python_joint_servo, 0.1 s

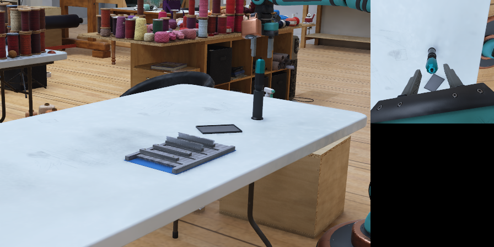R joints 13 1 93 0 86 -106, 654 -139 255, -1 1 -100, -100 -5 1, 55. Base. Camera -409 1958 572, 54 -80 -25, -83 -56 2
arm.servo_j([0.232, 0.020, 1.620, 0.004, 1.499, -1.853])
arm.gripper.move(0.055)
base.move(0.000, 0.000, 0.000)

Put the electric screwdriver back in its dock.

arm.servo_j([0.231, 0.022, 1.582, 0.003, 1.536, -1.852])
